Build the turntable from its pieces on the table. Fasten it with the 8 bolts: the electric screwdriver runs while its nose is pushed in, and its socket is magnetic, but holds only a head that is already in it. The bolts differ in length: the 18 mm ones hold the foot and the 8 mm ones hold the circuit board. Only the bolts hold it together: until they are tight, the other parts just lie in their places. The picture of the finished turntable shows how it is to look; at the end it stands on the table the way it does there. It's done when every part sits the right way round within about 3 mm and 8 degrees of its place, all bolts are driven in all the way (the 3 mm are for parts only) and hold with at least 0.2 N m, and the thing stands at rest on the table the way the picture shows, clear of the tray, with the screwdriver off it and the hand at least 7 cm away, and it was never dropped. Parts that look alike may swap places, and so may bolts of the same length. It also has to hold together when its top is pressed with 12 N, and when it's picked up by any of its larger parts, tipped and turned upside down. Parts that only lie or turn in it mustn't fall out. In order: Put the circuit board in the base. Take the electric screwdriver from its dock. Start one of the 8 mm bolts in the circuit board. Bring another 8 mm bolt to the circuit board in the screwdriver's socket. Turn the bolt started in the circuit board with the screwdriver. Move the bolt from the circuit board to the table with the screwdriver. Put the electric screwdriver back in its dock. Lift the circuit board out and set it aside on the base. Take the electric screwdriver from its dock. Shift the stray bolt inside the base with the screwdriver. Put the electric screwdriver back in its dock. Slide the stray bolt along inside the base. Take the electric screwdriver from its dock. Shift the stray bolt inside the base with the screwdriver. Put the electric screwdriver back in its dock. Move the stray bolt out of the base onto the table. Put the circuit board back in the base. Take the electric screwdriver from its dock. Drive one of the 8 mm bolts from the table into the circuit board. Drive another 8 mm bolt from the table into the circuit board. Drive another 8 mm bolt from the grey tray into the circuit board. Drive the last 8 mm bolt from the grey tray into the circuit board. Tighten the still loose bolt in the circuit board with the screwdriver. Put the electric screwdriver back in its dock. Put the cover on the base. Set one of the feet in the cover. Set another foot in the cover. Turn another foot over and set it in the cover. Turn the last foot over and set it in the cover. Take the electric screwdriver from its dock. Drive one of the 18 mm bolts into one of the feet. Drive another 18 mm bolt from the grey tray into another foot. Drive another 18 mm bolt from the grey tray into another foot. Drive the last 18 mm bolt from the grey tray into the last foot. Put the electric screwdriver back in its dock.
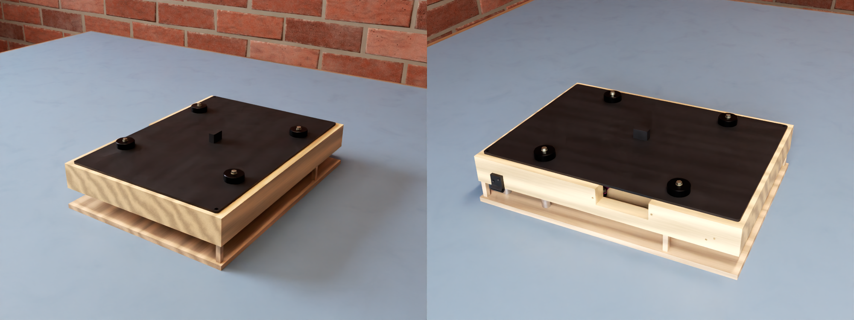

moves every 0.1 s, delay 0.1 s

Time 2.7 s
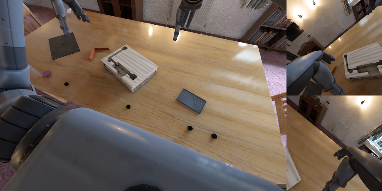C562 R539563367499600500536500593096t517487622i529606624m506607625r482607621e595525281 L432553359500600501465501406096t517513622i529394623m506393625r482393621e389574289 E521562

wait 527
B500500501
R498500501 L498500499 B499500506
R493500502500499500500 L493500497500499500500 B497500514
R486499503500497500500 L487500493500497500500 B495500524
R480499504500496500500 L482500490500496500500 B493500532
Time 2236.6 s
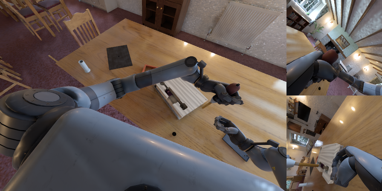C562 R595631281410500543538550578000t518539608i524550609m506544573r487541564e595580167 L579583286509499400400500491000t538442605i524463570m506464570r488468564e462598311 E521562

L471504537i499492486m502492489r501490491
L471504538i499492487m502492489r501490490e483495507
L470504539i499492487m502492489r501490490
L469504539i499492487m502492488r501490490
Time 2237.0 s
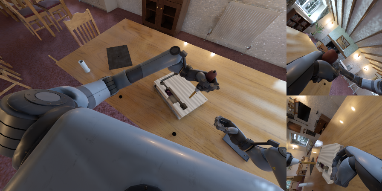C562 R595631281410500543538550578000t518539608i524550609m506544573r487541564e595580167 L566585302509499400400500491000t538442605i524463570m506464570r488468564e454596313 E521562

L468506535i499492486m502492489r501490491
L470507532i499492486m502492489r501490491
R500500499 L472508531i499492487m502492489r501490491
L476510528i499492487m502492489r501490491
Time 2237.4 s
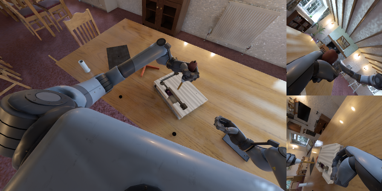C562 R595631281410500543538550578000t518539608i524550609m506544573r487541564e595580167 L552588318509499400400500491000t538442605i524463570m506464570r488468564e448595315 E521562

L483513521i499492487m502492489r501490491e496495504
L490515513i499493486m502492489r501490491
L496517505501500500500i499493486m502492488r501490491
L500516500i499492487m502492488r501490491
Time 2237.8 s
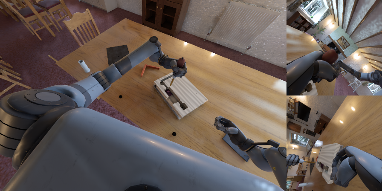C562 R595631280410500543538550578000t518539608i524550609m506544573r487541564e595580167 L546594326509499400400500491000t538442605i524463570m506464570r488468564e448594315 E521562

L501512499i499492487m502492489r501490491
L501507500i499492487m502492489r501490490
Li499492487m502492489r501490490
Li499492487m502492489r501490490
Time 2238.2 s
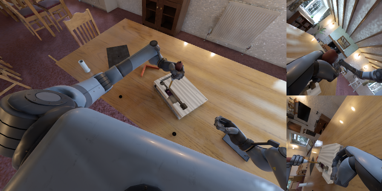C562 R595631280410500543538550578000t518539608i524550609m506544573r487541564e595580167 L546599326509499400400500491000t538442605i524463570m506464570r488468564e449595315 E521562

Li499492487m502492489r501490491
Li499492487m502492489r501490491
Li499492487m502492489r501490491
Li499492487m502492488r501490491
Li499492487m502492488r501490491
Li499492487m502492489r501490491
Li499492487m502492489r501490491
Li499493487m502492489r501490490
Li499493486m502492488r501490490
Li499492486m502492488r501490490
Li499492487m502492489r501490491
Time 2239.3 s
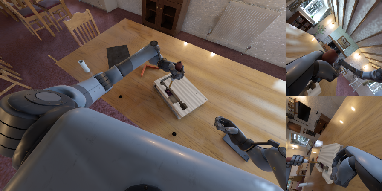C562 R595631280410500543538550578000t518539608i524550609m506544573r487541564e595580167 L546599326509499400400500491000t538442605i524463570m506464570r488468564e449595315 E521562

Li499492487m502492489r501490491
Li499492487m502492489r501490491
Li499492487m502492489r501490491
Li499492487m502492489r501490491
Li499492487m502492489r501490491
Li499492487m502492489r501490491
Li499492487m502492489r501490491
Li499492487m502492489r501490490
Li499493486m502492488r501490490
Li499493486m502492488r501490490
Li499492487m502492489r501490491
Li499492487m502492489r501490491
Li499492487m502492489r501490491
